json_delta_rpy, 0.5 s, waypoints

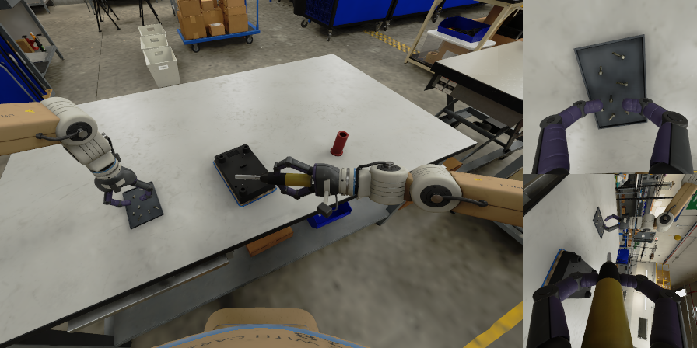R 421 -32 182, 27 92 -27, 8 26 96, 23, tips 0 -22 129, 0 18 130. L 449 386 26, 0 0 -100, 39 -92 0, 25, tips 0 24 130, 0 -17 131. Base. Head 0 50. Camera 101 1 583, 64 0 -77, 0 -100 0

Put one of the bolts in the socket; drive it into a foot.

{"right": {"position": {"x": -14.1, "y": 62.0, "z": -22.0}, "rotation": {"roll": 14.0, "pitch": -4.2, "yaw": -5.2}, "grip": 0.07, "thumb": {"thumb_x": 0.0, "thumb_y": 18.5, "thumb_z": -11.4}, "index": {"index_x": 0.0, "index_y": -28.7, "index_z": -20.5}}, "left": {"position": {"x": -0.5, "y": -0.1, "z": 0.1}, "rotation": {"roll": 0.0, "pitch": -0.2, "yaw": 0.1}, "grip": 0.09, "thumb": {"thumb_x": 0.0, "thumb_y": -8.1, "thumb_z": -1.9}, "index": {"index_x": 0.0, "index_y": 8.0, "index_z": -3.6}}, "base": {"forward": -0.3, "left": 0.6, "turn_left": -0.1}}
